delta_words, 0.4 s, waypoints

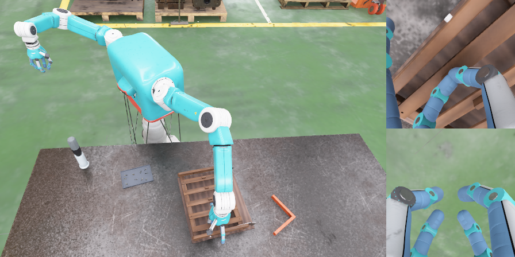R -753 834 1111, -1 100 0, -97 -1 -22, 26, tips 0 -20 123, 20 0 123, 0 20 123, -20 0 123. L 149 1052 386, 0 100 -1, -97 0 -23, 0, tips 0 6 120, 75 0 122, 0 2 116, -83 0 119. Base. Camera 1105, 3 76 65, 100 -4 0

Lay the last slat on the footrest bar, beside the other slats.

R up 1 near 1 open 1i500500500m500500500r500500500 L right 3 down 3 ccw 1 open 27t500515503i518500489m500478508r488500491 B500500500
